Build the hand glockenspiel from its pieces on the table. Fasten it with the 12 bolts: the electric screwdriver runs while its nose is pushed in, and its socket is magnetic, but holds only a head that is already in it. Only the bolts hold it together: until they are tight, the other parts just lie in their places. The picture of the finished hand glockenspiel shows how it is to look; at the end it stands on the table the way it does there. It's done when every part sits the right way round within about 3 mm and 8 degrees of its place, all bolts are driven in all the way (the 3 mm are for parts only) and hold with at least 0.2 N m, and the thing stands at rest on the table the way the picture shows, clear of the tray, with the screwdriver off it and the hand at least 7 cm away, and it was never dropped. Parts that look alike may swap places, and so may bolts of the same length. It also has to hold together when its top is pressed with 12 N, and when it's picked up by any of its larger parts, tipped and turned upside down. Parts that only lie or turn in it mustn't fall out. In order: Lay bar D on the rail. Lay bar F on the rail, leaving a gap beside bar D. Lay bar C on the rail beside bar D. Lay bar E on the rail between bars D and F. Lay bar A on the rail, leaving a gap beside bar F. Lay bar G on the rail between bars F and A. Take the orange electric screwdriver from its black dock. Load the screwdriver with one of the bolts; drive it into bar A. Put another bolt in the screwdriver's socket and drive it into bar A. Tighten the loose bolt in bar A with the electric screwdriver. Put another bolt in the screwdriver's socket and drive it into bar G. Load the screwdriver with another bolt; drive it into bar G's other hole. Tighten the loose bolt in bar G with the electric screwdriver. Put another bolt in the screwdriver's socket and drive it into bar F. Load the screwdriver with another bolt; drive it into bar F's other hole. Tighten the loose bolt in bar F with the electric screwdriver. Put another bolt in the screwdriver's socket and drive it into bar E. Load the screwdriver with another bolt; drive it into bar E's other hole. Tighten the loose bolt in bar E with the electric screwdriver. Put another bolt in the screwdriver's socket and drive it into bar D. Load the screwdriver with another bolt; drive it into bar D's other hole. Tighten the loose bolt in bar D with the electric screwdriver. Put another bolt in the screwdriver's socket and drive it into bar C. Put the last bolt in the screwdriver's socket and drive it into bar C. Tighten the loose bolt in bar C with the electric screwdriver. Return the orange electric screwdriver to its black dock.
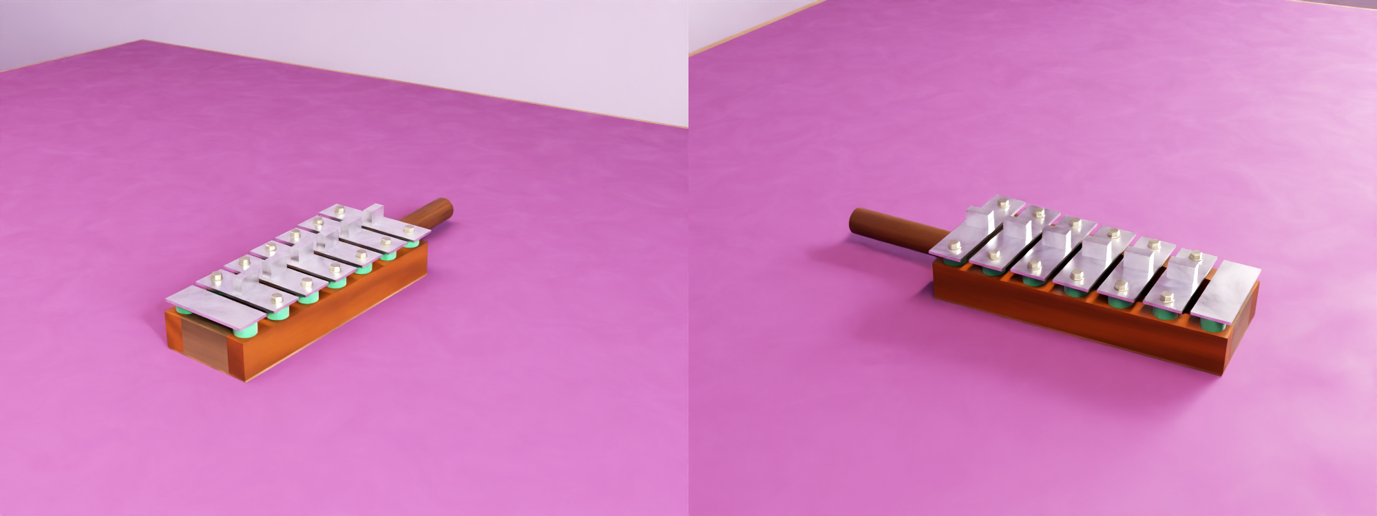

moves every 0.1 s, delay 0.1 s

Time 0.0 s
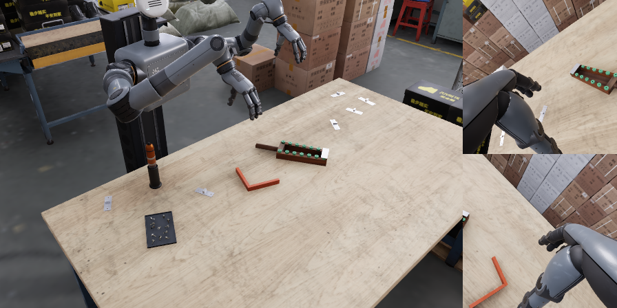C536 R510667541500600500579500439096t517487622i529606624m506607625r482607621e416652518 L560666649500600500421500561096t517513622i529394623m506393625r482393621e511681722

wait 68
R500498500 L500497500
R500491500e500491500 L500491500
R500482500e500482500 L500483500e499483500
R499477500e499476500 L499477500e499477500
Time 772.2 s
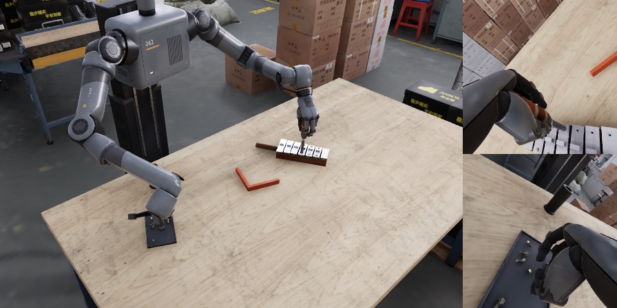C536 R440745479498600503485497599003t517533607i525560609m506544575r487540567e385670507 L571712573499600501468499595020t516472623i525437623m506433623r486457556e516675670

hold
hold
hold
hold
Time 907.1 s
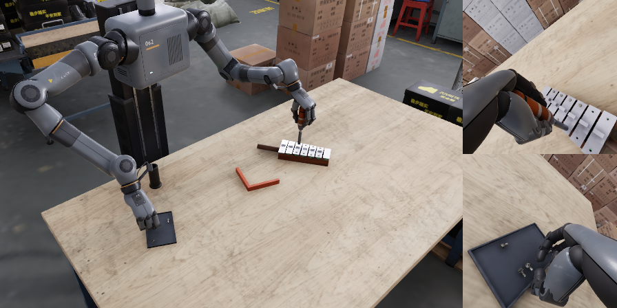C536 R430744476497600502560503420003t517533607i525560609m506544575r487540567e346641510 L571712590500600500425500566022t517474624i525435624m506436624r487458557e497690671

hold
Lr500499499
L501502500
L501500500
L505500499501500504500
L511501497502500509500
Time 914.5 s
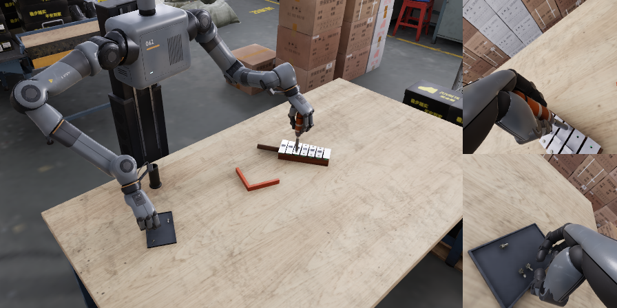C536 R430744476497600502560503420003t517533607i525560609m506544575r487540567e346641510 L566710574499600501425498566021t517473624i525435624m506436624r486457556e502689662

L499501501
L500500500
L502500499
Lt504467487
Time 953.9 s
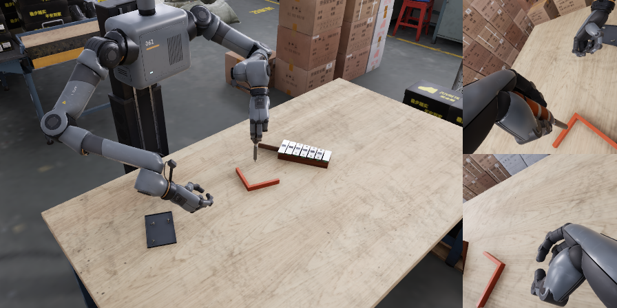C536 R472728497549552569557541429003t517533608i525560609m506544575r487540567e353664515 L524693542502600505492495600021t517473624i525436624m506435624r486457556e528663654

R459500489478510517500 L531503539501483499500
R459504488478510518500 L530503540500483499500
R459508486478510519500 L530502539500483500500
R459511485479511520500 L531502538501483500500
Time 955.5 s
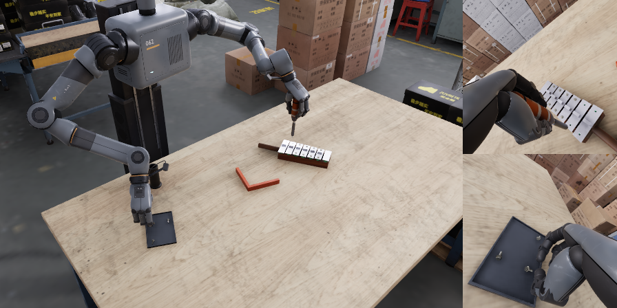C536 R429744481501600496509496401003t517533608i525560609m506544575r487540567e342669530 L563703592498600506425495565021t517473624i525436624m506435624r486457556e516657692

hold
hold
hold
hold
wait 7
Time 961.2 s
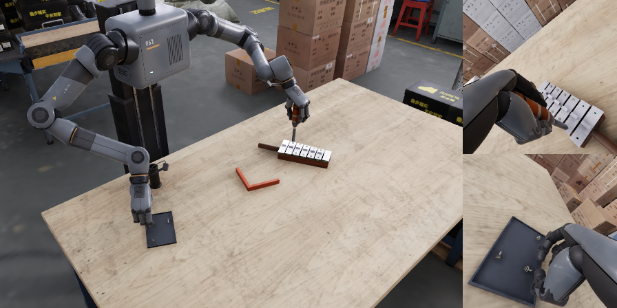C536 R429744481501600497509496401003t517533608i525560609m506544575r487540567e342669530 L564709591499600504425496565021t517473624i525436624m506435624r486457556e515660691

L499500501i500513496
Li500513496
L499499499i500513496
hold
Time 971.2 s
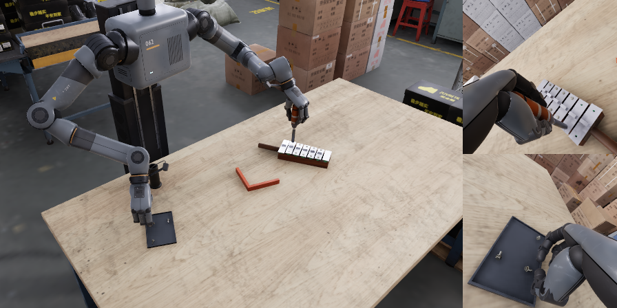C536 R429744481501600497509496401003t517533608i525560609m506544575r487540567e342670530 L564710592499600504424497565021t517473624i525436624m506435624r486457556e507674687

L501499500i500513496
L501499500i500513496
Li500513496
Li500513496
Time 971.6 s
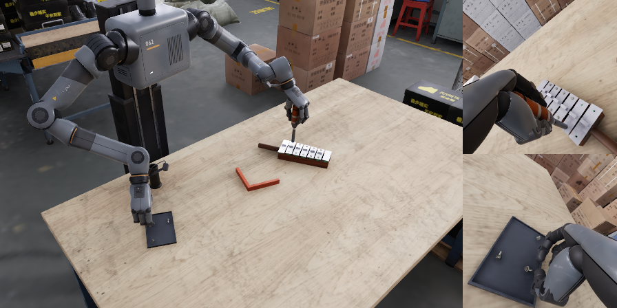C536 R429744481501600497509496401003t517533608i525560609m506544575r487540567e342670530 L564710591499600504425496565021t517473624i525436624m506435624r486457556e507674686

Li500513496
Li500513496
Li500513496
Li500513496e487518489
Li500513495
L499500500i500513495
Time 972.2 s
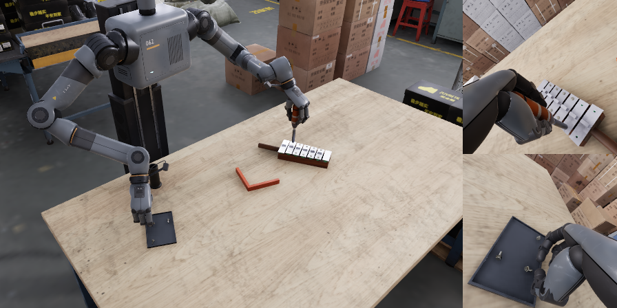C536 R429744481501600496509496401003t517533608i525560609m506544575r487540567e342669530 L564710591498600504425496565021t517473624i525436624m506435624r486457556e504679684

Li500513495
Li500513496
Li500513496
Li500513496
Li500513496
Li500513496
Li500513496
Li500513496
Li500513496
Li500513496
Li500513496
Li500513496
Li500513495
Li500513495
Li500513496
Li500513496
Li500513496
Li500513496
Li500513496
Li500513496
Li500513496
Li500513496
Li500513496
Li500513495
Li500513495
Li500513496
Li500513496
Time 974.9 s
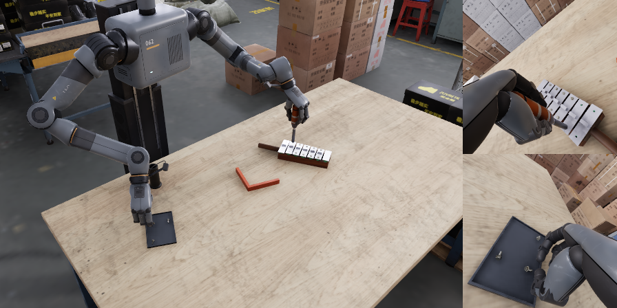C536 R429744481501600497509496401003t517533608i525560609m506544575r487540567e342669530 L564710591499600504425496565021t517473624i525436624m506435624r486457556e504679684

Li500513496
Li500513496
Li500513496
Li500513496
Li500513496
L500499500i500513496
L500498500i500513496
L500498499i500513496
L500498498i500513495
Li500513495
Li500513496
L500500500i500513496
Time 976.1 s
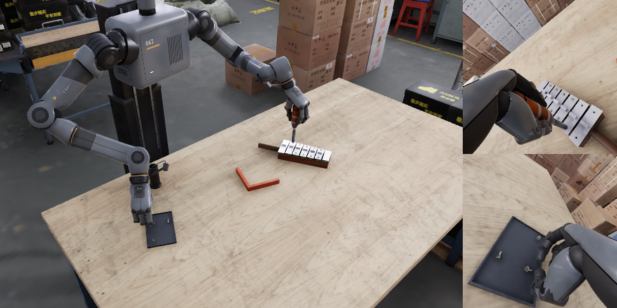C536 R429744481501600497509496401003t517533608i525560609m506544575r487540567e342669530 L564710591499600504425496565021t517473624i525436624m506435624r486457556e504679683

Li500513496
L499500500i500513496
L499500500i500513496
Li500513496
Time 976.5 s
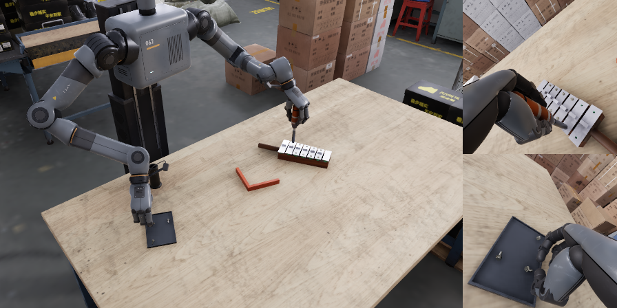C536 R429744481501600497509496401003t517533608i525560609m506544575r487540567e342669530 L564711591499600504424497565021t517473624i525436624m506435624r486457556e504679683

L499500500i500513496
L500500500i500513495
Li500513495
L501500500i500513496
L501500501i500513496
Li500513496
L499500501i500513496
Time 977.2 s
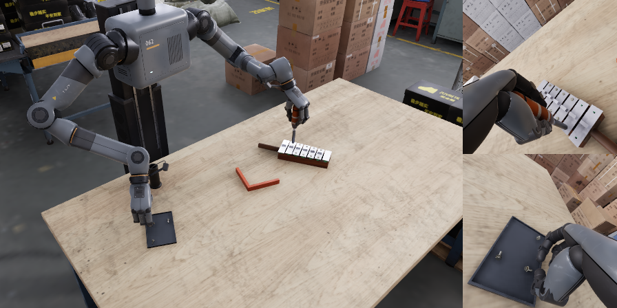C536 R429744481501600497509496401003t517533608i525560609m506544575r487540567e342669530 L564711591499600504425496565021t517473624i525436624m506435624r486457556e504679683

Li500513496
L499499500i500513496
L499499499i500513496
Li500513496
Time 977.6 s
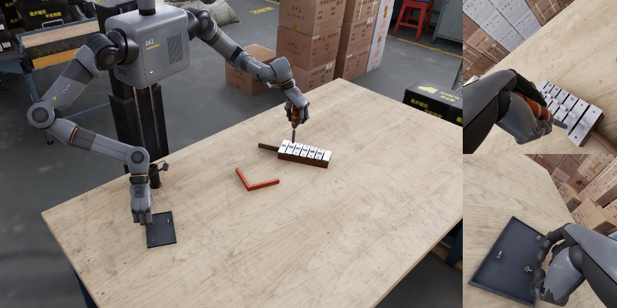C536 R429744481501600497509496401003t517533608i525560609m506544575r487540567e342669530 L564711591499600504424497565021t517473624i525436624m506435624r486457556e504679683

L500499499i500513496
L501499500i500513496
Li500513496
L500500501i500513495
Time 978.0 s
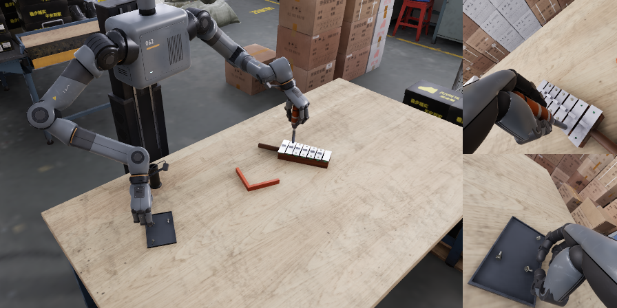C536 R429744481501600497509496401003t517533608i525560609m506544575r487540567e342669530 L564711591499600504425496565021t517473624i525436624m506435624r486457556e504679683

Li500513495
L499499501i500513496
Li500513496
L500499500i500513496
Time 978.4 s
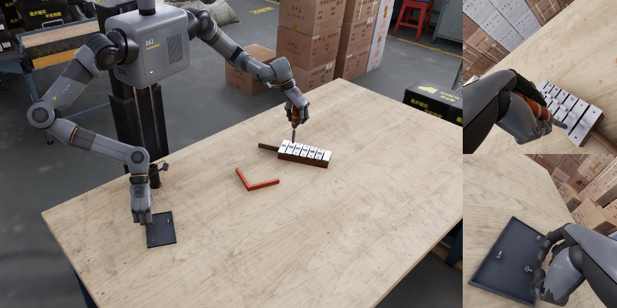C536 R429744481501600497509496401003t517533608i525560609m506544575r487540567e342669530 L564711591499600504424497565021t517473624i525436624m506435624r486457556e504679683

Li500513496
Li500513496
Li500513496e491514490
Li500513496
Li500513496
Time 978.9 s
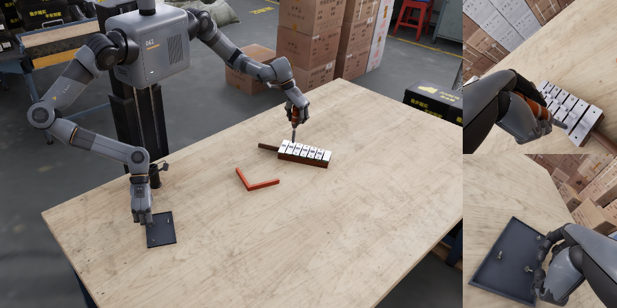C536 R429744481501600497509496401003t517533608i525560609m506544575r487540567e342670530 L564711591499600504425497565021t517473624i525436624m506435624r486457556e502682681

Li500513496
Li500513496
Li500513495
Li500513495
Li500513496
Li500513496
Li500513496
Li500513496
Li500513496
Li500513496
Li500513496
Li500513496
Li500513496
Li500513496
Li500513496
Li500513495
Li500513495
Li500513496
Li500513496
Li500513496
Li500513496
Li500513496
Li500513496
Li500513496
L500501500i500513496
L499502500i500513496
L499504500i500513496
L500505500i500513496
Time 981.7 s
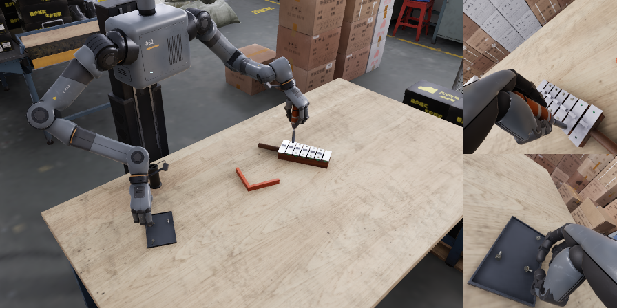C536 R428744481501600496509496401003t517533608i525560609m506544575r487540567e342669530 L564711591499600504424497565021t517473624i525436624m506435624r486457556e502682681

L500506501i500513496
Li500513496
L500505500i500513496
L501505500i500513496
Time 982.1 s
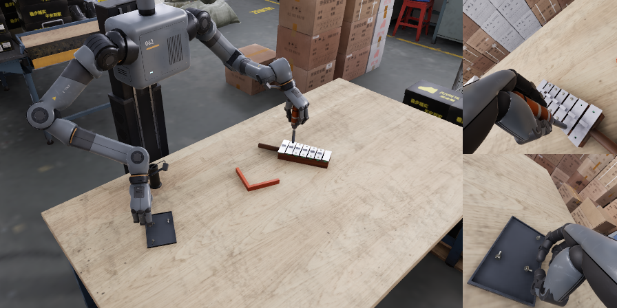C536 R428744481502600496509496401003t517533608i525560609m506544575r487540567e342669530 L564711591499600504424497565021t517473624i525436624m506436624r486457556e502683681

L501505501i500513496
R501500500 Li500513496
L499505501i500513496
Li500513496
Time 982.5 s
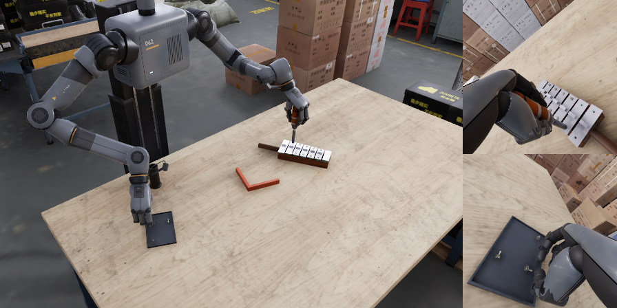C536 R428744481502600497509496401003t517533608i525560609m506544575r487540567e342670530 L564712591499600504424497565021t517473624i525436624m506436624r486457556e501683681

Li500513496
L499505500i500513496
L500505500i500513496
Li500513496
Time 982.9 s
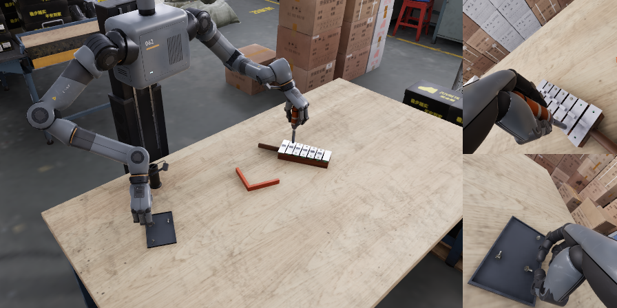C536 R429744481502600496509496401003t517533608i525560609m506544575r487540567e342670530 L564712591499600504424497565021t517473624i525436624m506436624r486457556e501683681

Li500513496
L500505501i500513496
L500505501500500501500i500513496
Li500513495
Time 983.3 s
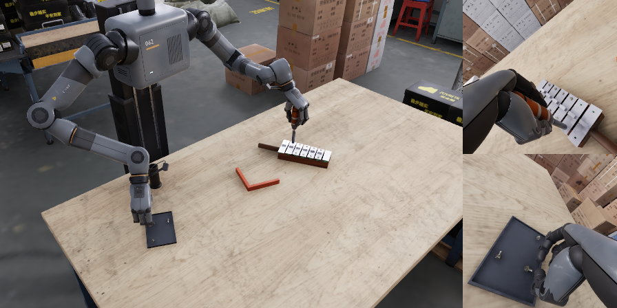C536 R429744481502600497509496401003t517533608i525560609m506544575r487540567e342670530 L564712591499600504424497565021t517473624i525436624m506436624r486457556e501683681

L500502500i500513495
L500500500i500513496
L500499500i500513496
L500499500i500513496
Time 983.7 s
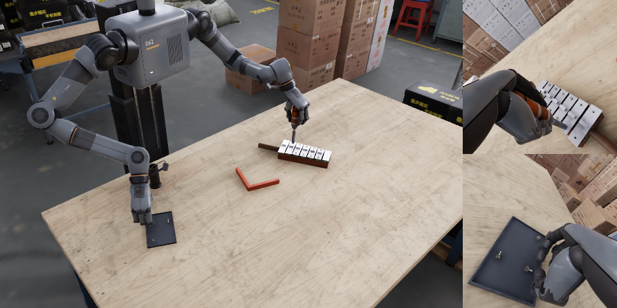C536 R429744481501600497509496401003t517533608i525560609m506544575r487540567e342670530 L564711591499600504424496565021t517473624i525436624m506436624r486457556e502683681

Li500513496
Li500513496
Li500513496
Li500513496
Li500513496
Li500513495
Li500513495
Li500513496
Li500513496
Li500513496
Li500513496
Li500513496
Li500513496
Li500513496
Li500513496
Li500513495
Li500513495
Li500513496
Li500513496
Li500513496
Li500513496
Li500513496
Li500513496
Li500513496
Li500513496
Li500513496
Li500513495
Li500513495
Li500513496
Li500513496
Li500513496
Li500513496
Li500513496
Li500513496
Li500513496
Li500513496
Li500513496
Li500513496
Li500513496
Li500513496
Li500513496
Li500513496
Li500513495
Li500513495
Li500513496
Li500513496
Li500513496
Li500513496
Li500513496
Li500513496
Li500513496
Li500513496
Li500513496
Li500513496
Li500513496
Li500513496
Li500513496
Li500513496
Li500513496
Li500513496
Li500513496
Li500513496
Li500513496
Li500513496
Li500513496
Li500513496
Li500513496
Li500513496
Li500513496
Li500513496
Li500513496
Li500513496
Li500513496
Li500513496
Li500513496
Li500513496
Li500513496
R501502501502500497500 Li500513496
R502505501504500493500 Li500513496
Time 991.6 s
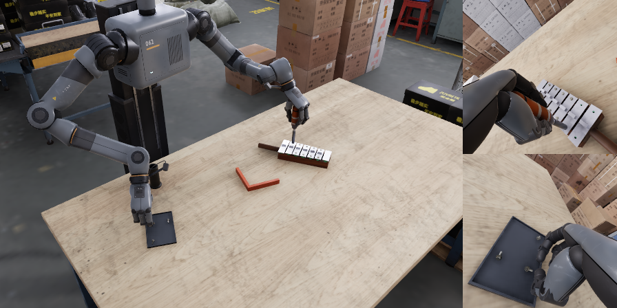C536 R429744481503600498509497400003t517533608i525560609m506544575r487540567e342669530 L564711591498600504424496565021t517473624i525436624m506436624r486457556e502683681

R502506501504500491500 Li500513496
R502505501504500490500 Li500513496
R501506501505501490500 Li500513496
R499507500505501491500 Li500513496
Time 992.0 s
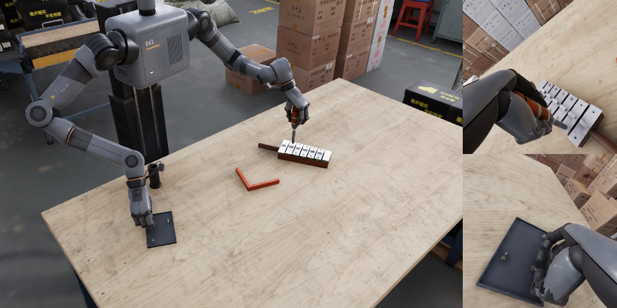C536 R430747482517598505509503400003t517533608i525560609m506544575r487540567e339669533 L564711591498600504424496565021t517473624i525436624m506436624r486457556e502683681

R499507500503500493500 Li500513496
R499506500 Li500513496
R499504500 Li500513496
R500503500 Li500513495
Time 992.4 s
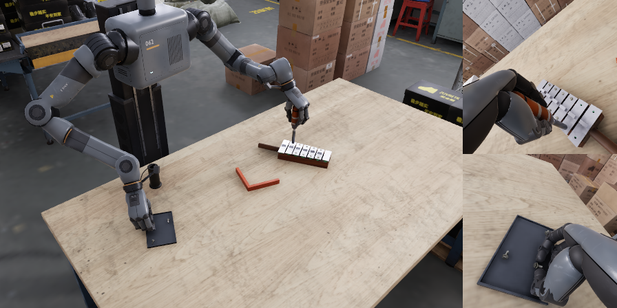C536 R430749482523597507509505401003t517533607i525560609m506544575r487540567e338669535 L564711591498600504424496565021t517473624i525436624m506436624r486457556e502683681

Li500513495
Li500513496
L500499500i500513496
Rt500501501 Li500513496
Rt500502500i500499500 Li500514496
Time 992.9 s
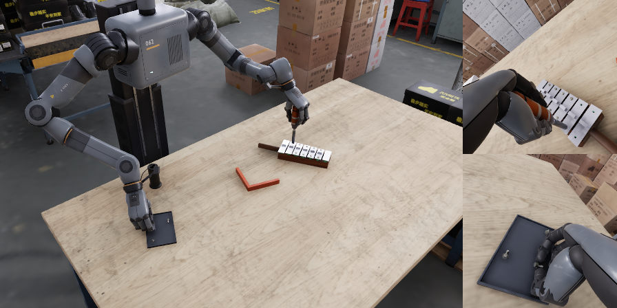C536 R430750482523597507509505401003t517533607i525560608m506544575r487540567e339670535 L564711591498600504424496565021t517473624i525436624m506435624r486457556e502683681

R500501499t501504499i500497499m500500498r500500498 Li500514496
Rt501505499i500496499m500500497r500500497 Li500513496
R500500500i500497499 Li500513495
R500500501i500498499m500500497r500500497 Li500513495
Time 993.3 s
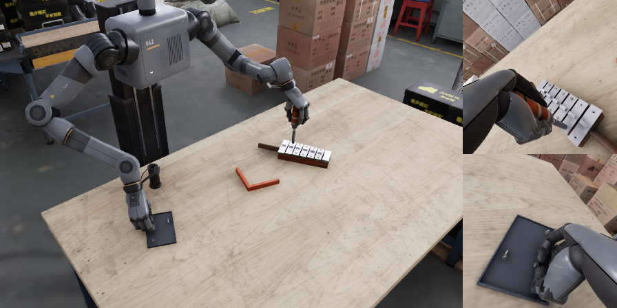C536 R430750482523597507509505401000t518537606i525556607m506544572r487540565e339670535 L564711591498600504424496565021t517473624i525436624m506436624r486457556e502683681

Rt500502499i500498499m500500497r500500497 Li500513495
R500501500m500500497r500500497 Li500513496
Rt500501500i500499500m500500497r500500497 Li500513496
R500501500t500501500i500499500m500500497r500500497 Li500513496
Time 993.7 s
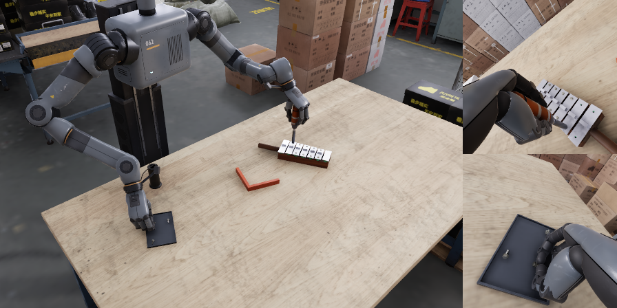C536 R430750482523597507509505401000t518539605i525555607m506544569r487540561e339670535 L564711591498600504424496565021t517473624i525436624m506436624r486457556e502682681

Rm500500497 Li500514496
Rt500502500i500498500m500500497r500501498 Li500514496
Rm500500497 Li500514496
R499502500m500501498r500501499 Li500513495
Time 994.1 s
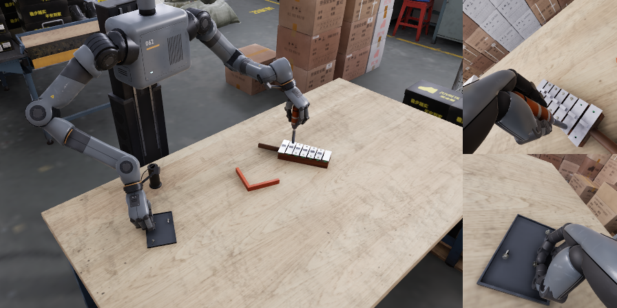C536 R430750482523597507509505401000t518539606i525554607m506544565r487541558e339670535 L564711591498600504424496565021t517473624i525436624m506436624r486457556e502682681

R499502500r500501499 Li500513495
Ri500498499r500501499 Li500513495
R499501500t500502500r500501499 Li500513496
Li500513496
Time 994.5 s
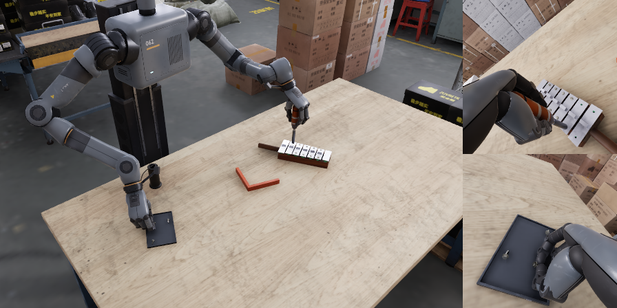C536 R430750482523597507509505401000t518539606i525554607m506545564r487542557e339670535 L564711591498600504424496565021t517473624i525436624m506436624r486457556e502683681

Li500513496
Li500514496
Li500514496
Ri500497499 Li500514495
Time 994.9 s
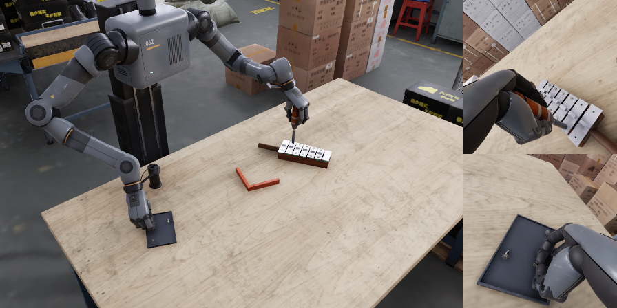C536 R430750482523597507509505401000t518540606i525554607m506545564r486543557e339670535 L564711591498600504424496565021t517473624i525436624m506436624r486457556e502683681

Li500513495
Re534570594 Li500513495
Rt500503500 Li500513496
Rt500503499i500497498 Li500513496
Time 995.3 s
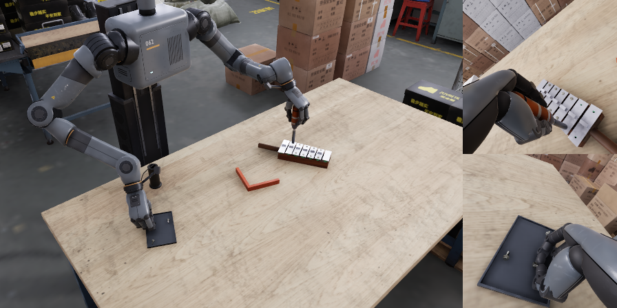C536 R433749482525597508511505401000t518540606i525554608m506545564r486543557e345684553 L564711591498600504424496565021t517473624i525436624m506436624r486457556e502682681

Li500513496
Ri500496498 Li500514495
Li500514495
Li500514496
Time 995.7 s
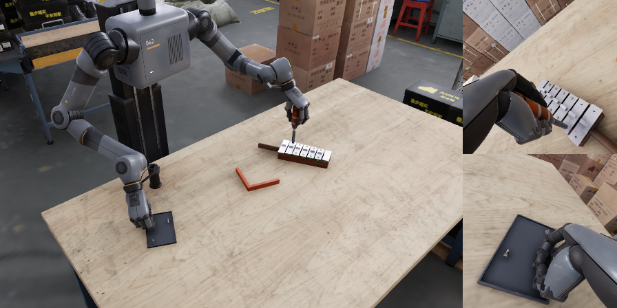C536 R430750482523597507509505401000t517540606i525554608m506545564r486543557e347687559 L564711591498600504424496565021t517473624i525436624m506436624r486457556e502682681

R500502501 Li500513496
Li500513496
Li500514495
Li500514495
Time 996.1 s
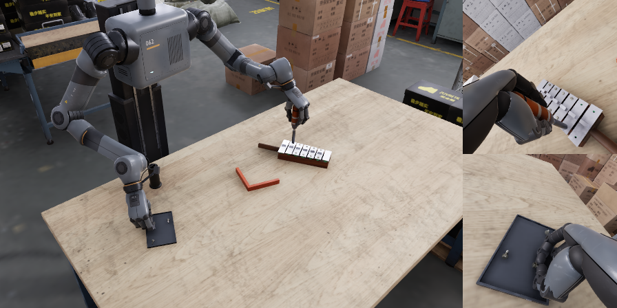C536 R430750482523597507509505401000t517540606i525554608m506545564r486543557e347687559 L564711591498600504424496565021t517473624i525436624m506436624r486457556e502682681

Li500514495
Rt501503500 Li500513496
Li500513496
Li500513496
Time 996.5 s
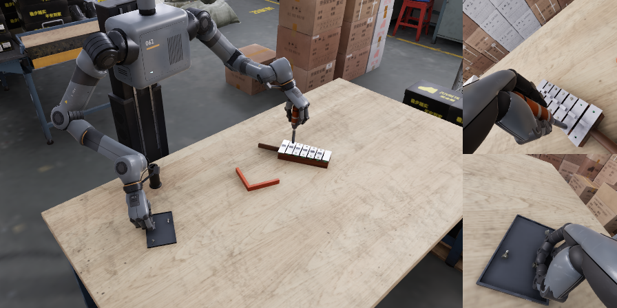C536 R430750482523597507509505401000t517540606i525554608m506545564r486543557e347687559 L564711591498600504424496565021t517473624i525436624m506436624r486457556e502682681

Li500514495
Li500514495
Li500514495
Li500513495
Li500513496
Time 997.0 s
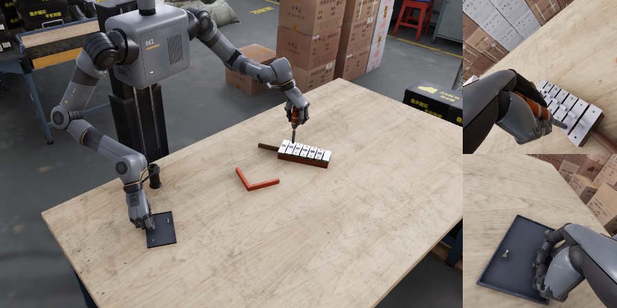C536 R430750482523597507509505401000t517540606i525554608m506545564r486543557e347687559 L564711591498600504424496565021t517473624i525436624m506436624r486457556e502682681

Li500513496
Li500513496
Li500514495
Li500514495
Ri500496497 Li500514495
